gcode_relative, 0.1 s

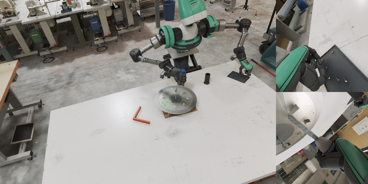R 597 -283 174, 99 -11 -7, 7 92 -39, 0, tips 35 64 103, 20 37 69, 5 36 69, -9 32 65, -21 30 63. L 528 302 13, 0 0 -100, -95 -32 1, 2, tips 18 -35 106, 19 -60 108, 6 -43 74, -10 -40 66, -21 -39 60. Base. Camera 1562 -770 1064, -75 12 -66, 26 96 -13

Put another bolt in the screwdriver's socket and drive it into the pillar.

T1 G91 G1 X-0.3 Y0.5 Z1.4
T2 G91 G1 X0.0 Y0.0 Z0.0 A0.0 B0.0 C0.0 S1.7
